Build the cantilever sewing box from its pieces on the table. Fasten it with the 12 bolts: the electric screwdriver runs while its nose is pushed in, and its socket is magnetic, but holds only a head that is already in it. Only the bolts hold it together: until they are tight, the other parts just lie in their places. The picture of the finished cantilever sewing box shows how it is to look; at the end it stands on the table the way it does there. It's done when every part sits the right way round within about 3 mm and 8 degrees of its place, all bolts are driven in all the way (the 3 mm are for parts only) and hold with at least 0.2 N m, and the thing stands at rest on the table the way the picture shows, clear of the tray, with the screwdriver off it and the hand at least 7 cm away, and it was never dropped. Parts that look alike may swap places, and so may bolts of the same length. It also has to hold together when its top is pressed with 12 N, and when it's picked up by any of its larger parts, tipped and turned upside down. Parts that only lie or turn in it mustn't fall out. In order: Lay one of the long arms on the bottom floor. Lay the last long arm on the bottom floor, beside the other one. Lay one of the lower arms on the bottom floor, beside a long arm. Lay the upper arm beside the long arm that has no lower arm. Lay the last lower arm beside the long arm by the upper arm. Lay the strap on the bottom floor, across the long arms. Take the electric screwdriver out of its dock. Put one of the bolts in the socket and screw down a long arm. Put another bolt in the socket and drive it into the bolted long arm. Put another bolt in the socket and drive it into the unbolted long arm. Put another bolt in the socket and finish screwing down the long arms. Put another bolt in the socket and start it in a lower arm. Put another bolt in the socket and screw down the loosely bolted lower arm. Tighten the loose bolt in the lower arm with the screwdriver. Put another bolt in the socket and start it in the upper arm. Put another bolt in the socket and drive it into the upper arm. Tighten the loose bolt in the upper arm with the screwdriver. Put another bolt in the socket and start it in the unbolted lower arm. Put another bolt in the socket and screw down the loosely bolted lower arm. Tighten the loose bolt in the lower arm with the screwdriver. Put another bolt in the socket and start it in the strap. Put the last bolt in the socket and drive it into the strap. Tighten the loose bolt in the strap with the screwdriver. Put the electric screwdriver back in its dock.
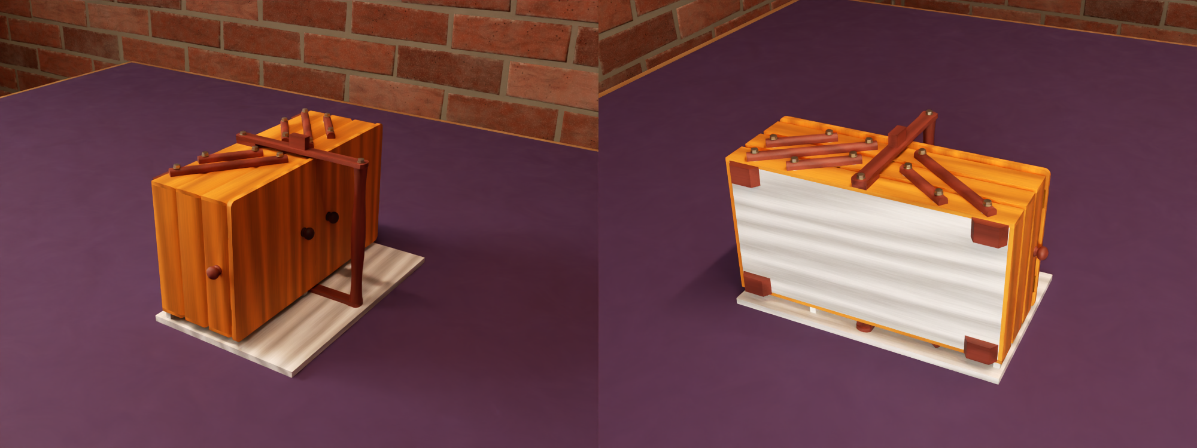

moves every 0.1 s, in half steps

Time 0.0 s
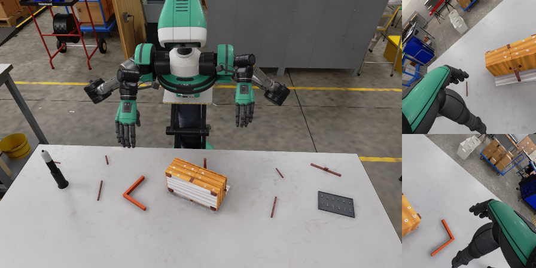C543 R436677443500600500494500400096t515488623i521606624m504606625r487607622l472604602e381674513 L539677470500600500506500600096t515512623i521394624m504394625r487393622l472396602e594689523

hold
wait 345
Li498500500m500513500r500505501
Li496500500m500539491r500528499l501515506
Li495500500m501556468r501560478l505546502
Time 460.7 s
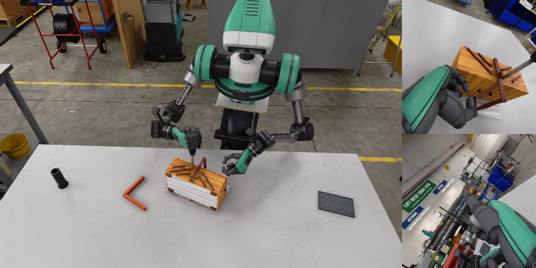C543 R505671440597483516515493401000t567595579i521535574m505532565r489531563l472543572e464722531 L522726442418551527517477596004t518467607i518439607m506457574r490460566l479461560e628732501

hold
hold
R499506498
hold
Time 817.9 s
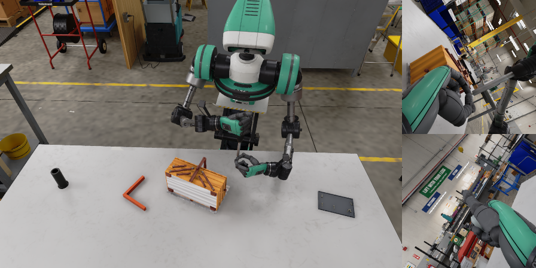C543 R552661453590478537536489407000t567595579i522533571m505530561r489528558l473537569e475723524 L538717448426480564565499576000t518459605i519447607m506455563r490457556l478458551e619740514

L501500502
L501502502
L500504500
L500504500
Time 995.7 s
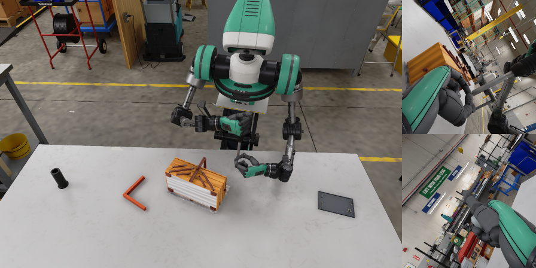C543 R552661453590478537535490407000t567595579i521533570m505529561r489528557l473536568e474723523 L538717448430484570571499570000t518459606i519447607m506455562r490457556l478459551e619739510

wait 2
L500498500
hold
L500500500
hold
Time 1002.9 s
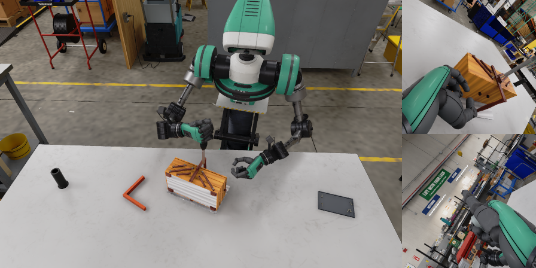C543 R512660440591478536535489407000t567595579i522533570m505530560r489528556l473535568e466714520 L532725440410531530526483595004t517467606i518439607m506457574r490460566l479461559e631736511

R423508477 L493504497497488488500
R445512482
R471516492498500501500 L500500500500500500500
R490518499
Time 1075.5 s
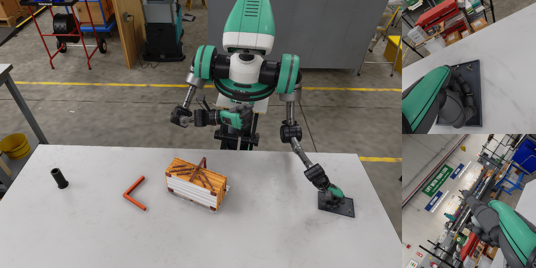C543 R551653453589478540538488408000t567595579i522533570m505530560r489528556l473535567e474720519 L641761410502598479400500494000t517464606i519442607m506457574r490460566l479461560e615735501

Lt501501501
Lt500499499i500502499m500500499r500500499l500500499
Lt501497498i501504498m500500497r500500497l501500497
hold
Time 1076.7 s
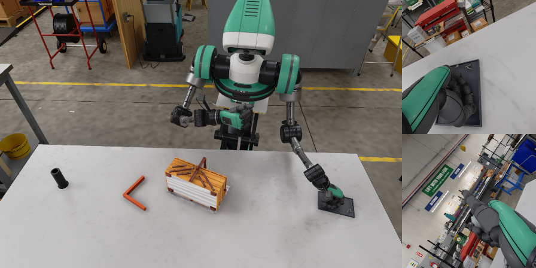C543 R551653453589478540538488408000t567595579i522533570m505530560r489528556l473535567e474720519 L641761409502598479400500494000t519460605i519447606m506456565r490459558l479460553e615735501

hold
Li500502500
hold
hold
hold
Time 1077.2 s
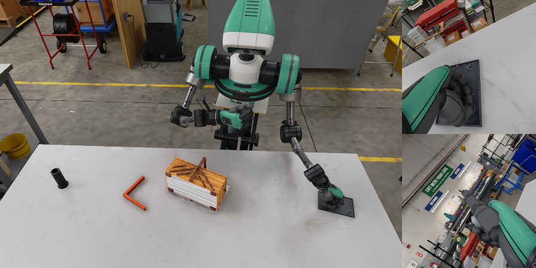C543 R551653453589478540538488408000t567595579i522533570m505530560r489528556l473535567e474720519 L641761409502598479400500494000t518460605i519447607m506456565r490458558l479459553e615735501

hold
Lt500497499
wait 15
L501502502m500500501
Ri500501494r500502496 L501492502l500500501
Ri500501495m500503498r500502497 L498478501500502500500r500500501
Ri500501496m500502498 L488462491494510501500i500503498m500500501
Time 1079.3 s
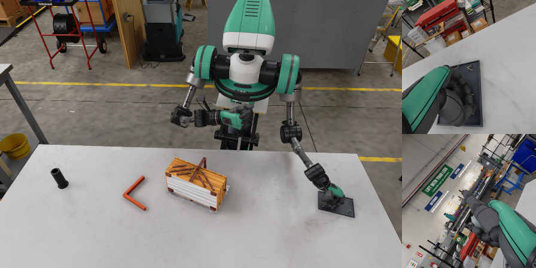C543 R551653453589478540538489408000t567595579i522533570m505530560r489528556l473535567e474720519 L641760409502598479400500495000t518460605i519446607m506456566r490458559l478459553e615735501

L471452480486520504500i501504498e518500503
Rr500501498l499501497 L450452465476532507500t500496498m500500499r500500499l500500499e528502511
L437456454469540510500i501505497r500499498
L430458451466546509500t501495498m500499498l500499498
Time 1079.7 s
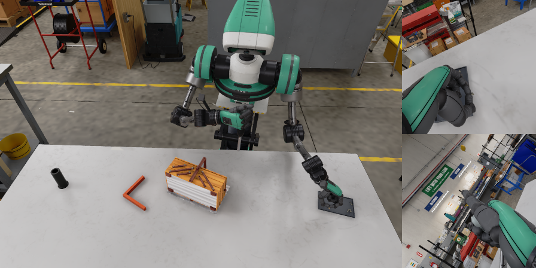C543 R551653453589478540538488408000t567595579i522533570m505529561r489528557l472535568e474720519 L631750402492593465401497515000t518460605i519447607m506456565r490458558l478459553e618736503

Rl500501497 L426458452464548510500m500499498r500499498
L423458456463548513500i501505497
L420458462465548515500
L416462474467548518500m500500499r500500499e511508521
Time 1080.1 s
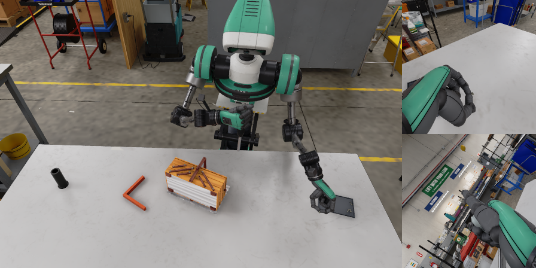C543 R551653453589478540538489408000t567595579i522533570m505529561r489528557l473535568e474720519 L617742393473583451410497544000t518460606i519447607m506455563r490457557l478458551e618737506

L412466486469548522500
Ri500502496 L411472503473548524500
L409476516476546526500
L410480525477544528500
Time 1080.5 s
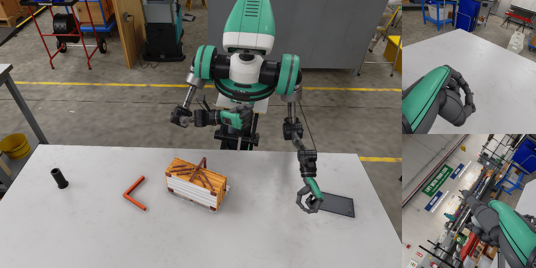C543 R551653453589478540538489408000t567595579i522533571m505529561r489528557l473536568e474720519 L595734392442564451434497575000t518459606i519447607m506455563r490457556l478458551e620739511

Ri500501496 L410482530480542529500
L412484533483542529500e524504523
L412484536483544529500
L417486544484544531500
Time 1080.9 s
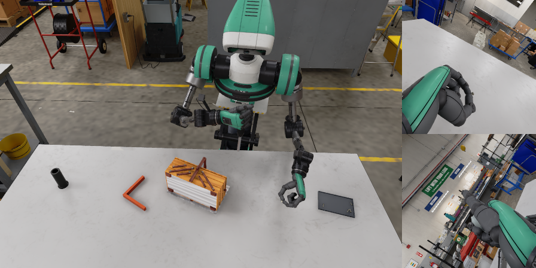C543 R551653453589478540538489408000t567595579i522533571m505529561r489528557l473536568e474720519 L576730399418545465460497591000t518459606i519447607m506455563r490457556l478458551e624740515

L423486554488544533500
L430486566493546535500
R501500502500498500500 L439486573496546535500
R499508503500492500500 L448486579500546535500e512502519
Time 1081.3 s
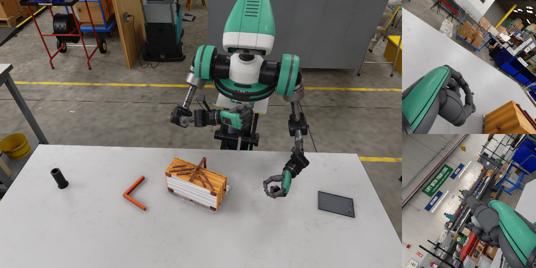C543 R551653453589478540538489408000t567595579i522533571m505529561r489528557l473536568e475720519 L560727412403522491491497600000t518459606i519447607m506455563r490457556l478458551e630739519

R496516505498484501500 L453488583502544534500
R494524506498478501500 L456488586502544534500
R495528508498474501500e508494490 L456488586502544534500t500495497
R495528508500474500500e499490491 L458488585504544533500
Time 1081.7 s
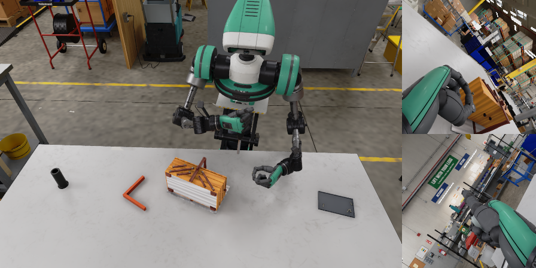C543 R550658455582478552551488415000t567595579i522533571m505529561r489528557l473536568e477720518 L550723431402499522522497598000t518459606i519447607m506455563r490457556l478458551e627741523

R495522508501478502500e490486492 L457488578503540531500
R496512505499488503500 L457490564502530522500
L457490545501518513500e487502506
L462490530e506498499
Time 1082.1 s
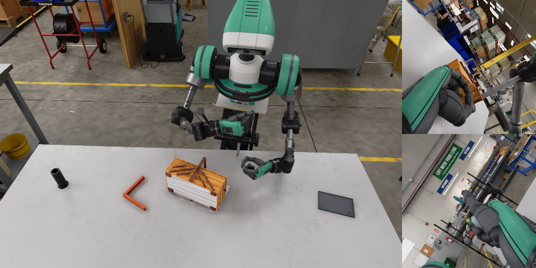C543 R549661456577478560559489420000t567595579i522533571m505529561r489528557l473536568e476718517 L542721445411483541542500591000t518459606i519447607m506455563r490457556l478458551e622743526

L472492520
L485496509
R500498500
hold
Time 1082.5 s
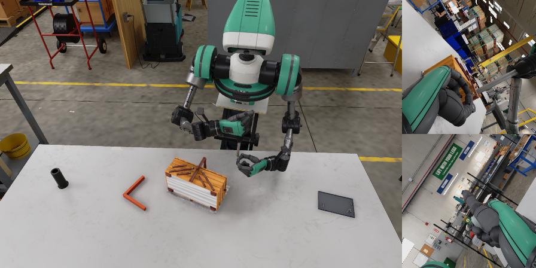C543 R549661456577478560559489420000t567595579i522533571m505529561r489528557l473536568e476718517 L538720447411483542543501590000t518459606i519447607m506455563r490457556l478458551e623742526

hold
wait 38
Lt501495497
L498498501501504502500
L498498501499510503500
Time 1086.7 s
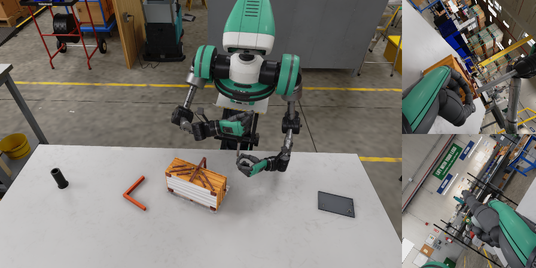C543 R549661456577478560559489420000t567595579i522533571m505529561r489528557l473536568e476718517 L538720447412482543544501590000t518459606i519447607m506455563r490457556l478458551e623742525

L497498499499514503500
L497498499499518503500
L496496500499518503500
L498496501498516504500
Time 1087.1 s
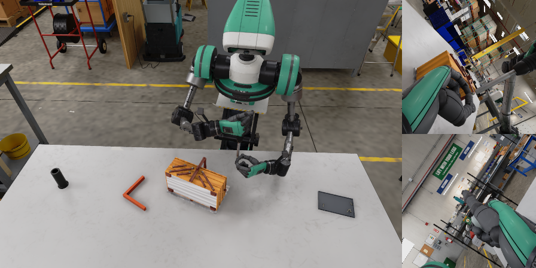C543 R549661456577478560559489420000t567595579i522533571m505529561r489528557l473536568e476718517 L537719447418480554555502584000t518459606i519447607m506455563r490457556l478458551e622742520

L498496501499510503500
L498496501
L500496500500502500500
hold
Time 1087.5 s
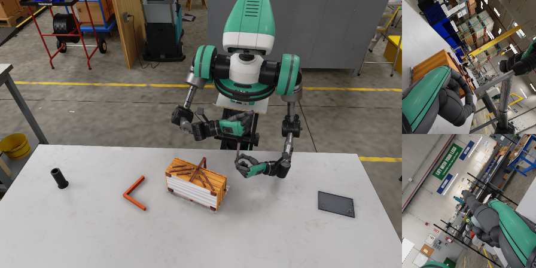C543 R549661456577478560559489420000t567595579i522533571m505529561r489528557l473536568e476718517 L537718447421479557558503581000t518459606i519447607m506455563r490457556l478458551e621741517

hold
hold
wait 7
Li501504498
hold
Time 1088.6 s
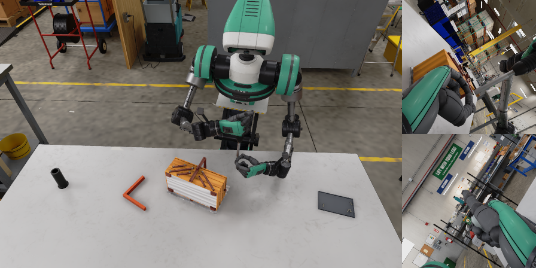C543 R549661456577478560559489420000t567595579i522533571m505529561r489528557l473536568e476718517 L537719447421480557558503581000t518459606i519447607m506455563r490457556l478458551e621741517

hold
hold
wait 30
L498496501
L497490502501500502500
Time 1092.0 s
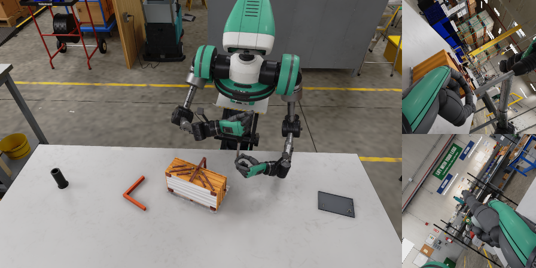C543 R549661456577478560559489420000t567595579i522533571m505529561r489528557l473536568e476718517 L537718447421479557558503581000t518459606i520447607m506455563r490457556l478458551e621741517

hold
hold
hold
L501496502
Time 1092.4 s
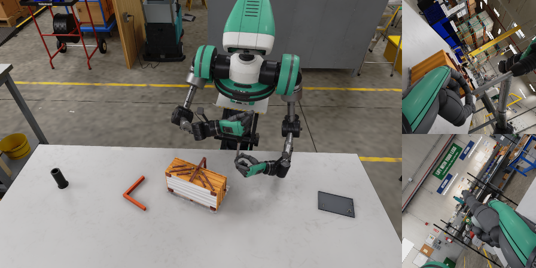C543 R549661456577478560559489420000t567595579i522533571m505529561r489528557l473536568e476718517 L537717448421479557558503581000t518459606i520447607m506455563r490457556l478458551e621741517

Lt501494496
hold
L500498500
L500500500
